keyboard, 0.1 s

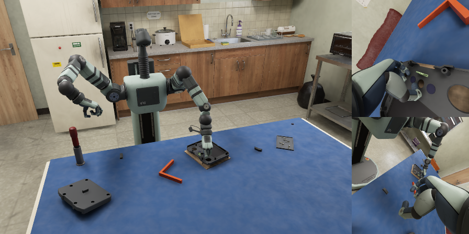R -440 579 1191, 0 100 0, 96 0 26, 18, tips 14 18 90, 14 60 92, 6 36 62, -8 34 55. L 138 832 1183, 0 100 0, -6 0 100, 15, tips 14 -20 90, 14 -58 91, 5 -37 58, -8 -35 51. Base. Camera 1615, -1 44 90, 100 3 0

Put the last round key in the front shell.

L> r4 z2 middle 0 0 1 ring 0 0 1
